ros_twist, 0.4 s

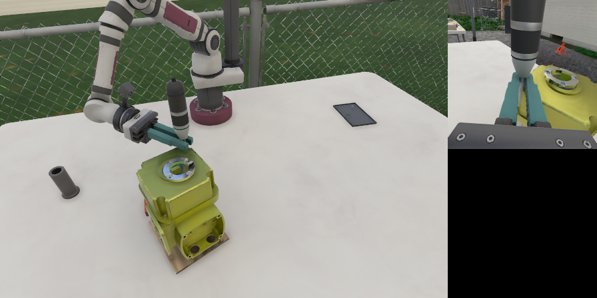R 418 -125 206, 59 79 -15, 80 -60 1, 10. Camera 866 -125 561, -74 15 -65, 22 97 -4

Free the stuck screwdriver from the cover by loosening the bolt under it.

twist: {linear: {x: -0.003, y: -0.001, z: -0.002}, angular: {x: 0.00, y: 0.00, z: 0.51}}
gripper: {position: 0.000}
